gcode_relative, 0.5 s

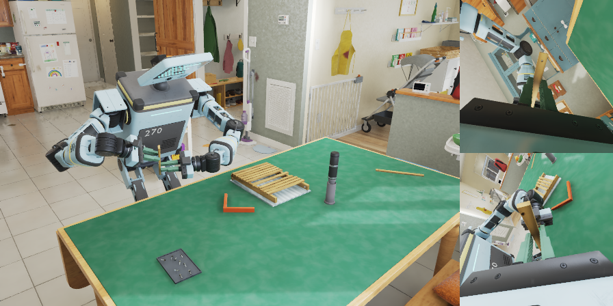R 521 -243 269, 1 90 -44, 69 -32 -64, 16. L 472 -192 192, -42 -91 0, 70 -32 -64, 15. Base. Camera 1723 -812 804, -73 57 -37, 62 79 0

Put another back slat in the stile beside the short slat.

T1 G91 G1 X-2.9 Y-5.9 Z0.1 A0.0 B0.0 C0.0 S36.4
T2 G91 G1 X0.8 Y1.4 Z0.2 A0.0 B0.0 C0.0 S0.3
